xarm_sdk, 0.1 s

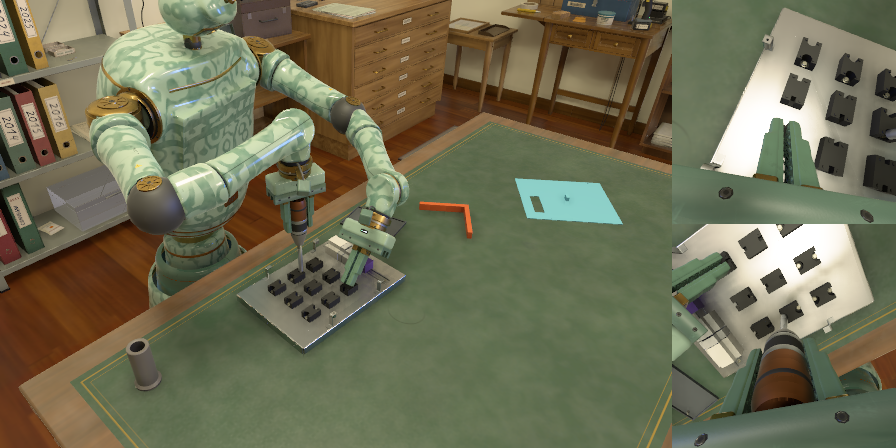R 450 -141 161, 0 0 -100, -57 -82 0, 38. L 567 -136 48, -12 -67 -73, -98 17 0, 4. Base. Camera 930 -903 775, -38 73 -57, 89 45 -1
right.set_servo_cartesian([449.7, -141.5, 161.0, 179.9, -0.4, -34.9])
right.set_gripper_position(291)
left.set_servo_cartesian([566.7, -135.7, 47.5, -179.9, -42.7, -100.1])
left.set_gripper_position(30)
base.move(0.0, 0.0, 0.0)

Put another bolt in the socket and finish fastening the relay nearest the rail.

right.set_servo_cartesian([450.6, -140.8, 160.9, 179.9, -0.4, -34.9])
right.set_gripper_position(214)
left.set_servo_cartesian([566.5, -135.7, 46.9, -179.9, -42.6, -100.1])
left.set_gripper_position(54)
